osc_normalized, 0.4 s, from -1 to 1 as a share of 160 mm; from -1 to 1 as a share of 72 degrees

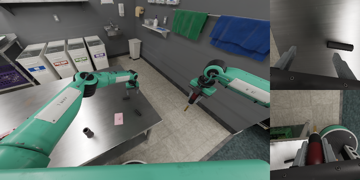R 477 -369 267, -1 1 -100, -87 -50 0, 30. L 731 -1 59, 0 0 -100, -17 99 0, 82. Base. Camera 137 -6 706, 70 -2 -72, -3 -100 0

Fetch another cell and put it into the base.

[0.000, 0.000, 0.000, 0.000, 0.000, 0.000, 0.83, -0.140, 0.325, -0.086, -0.005, -0.002, 0.000, -0.49, 0.000, 0.000, 0.000]
